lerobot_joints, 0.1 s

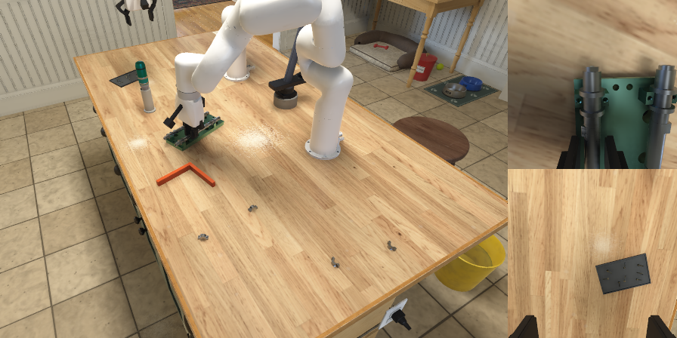R joints 24 -21 -43 125 -15 71 -107, 422 -499 270, -1 0 -100, 100 9 -1, 89. L joints -4 18 37 132 -16 30 66, 446 63 52, 3 -9 -100, 37 -93 9, 22. Camera 769 1074 771, -38 -65 -66, -87 50 0
{"right_j1.pos": 23.5, "right_j2.pos": -20.6, "right_j3.pos": -42.6, "right_j4.pos": 124.7, "right_j5.pos": -14.5, "right_j6.pos": 71.4, "right_j7.pos": -107.5, "right_grip.pos": 100, "left_j1.pos": -3.7, "left_j2.pos": 18.3, "left_j3.pos": 36.7, "left_j4.pos": 132.3, "left_j5.pos": -15.9, "left_j6.pos": 29.6, "left_j7.pos": 66.0, "left_grip.pos": 25}

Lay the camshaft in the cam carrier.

{"right_j1.pos": 23.5, "right_j2.pos": -20.6, "right_j3.pos": -42.6, "right_j4.pos": 124.7, "right_j5.pos": -14.5, "right_j6.pos": 71.4, "right_j7.pos": -107.5, "right_grip.pos": 100, "left_j1.pos": -3.8, "left_j2.pos": 18.3, "left_j3.pos": 36.8, "left_j4.pos": 132.3, "left_j5.pos": -15.8, "left_j6.pos": 29.6, "left_j7.pos": 66.0, "left_grip.pos": 0}
